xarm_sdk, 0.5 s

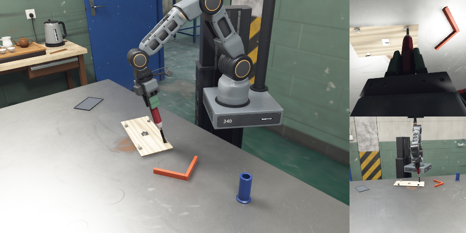R 208 -367 955, 3 24 -97, 88 46 14, 28. Base. Camera 1313 -374 1477, -88 8 -47, 9 100 -2
arm.set_servo_cartesian([208.3, -366.9, 955.1, 171.6, -11.2, 119.0])
arm.set_gripper_position(257)
base.move(0.0, 0.0, 0.0)

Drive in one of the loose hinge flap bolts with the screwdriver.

arm.set_servo_cartesian([201.4, -404.6, 942.1, 164.1, -20.0, 120.8])
arm.set_gripper_position(0)
